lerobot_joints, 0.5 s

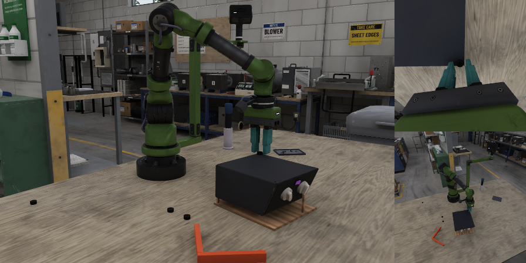R joints 47 25 70 117 -46 67 -72, 342 69 129, 0 1 -100, -100 0 0, 26. Camera 821 -805 378, -62 76 -20, 77 64 0
{"j1.pos": 47.3, "j2.pos": 24.8, "j3.pos": 69.6, "j4.pos": 116.8, "j5.pos": -45.6, "j6.pos": 66.8, "j7.pos": -72.3, "grip.pos": 28}

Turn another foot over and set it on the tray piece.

{"j1.pos": 50.6, "j2.pos": 20.7, "j3.pos": 71.3, "j4.pos": 112.8, "j5.pos": -42.0, "j6.pos": 74.4, "j7.pos": -74.5, "grip.pos": 33}
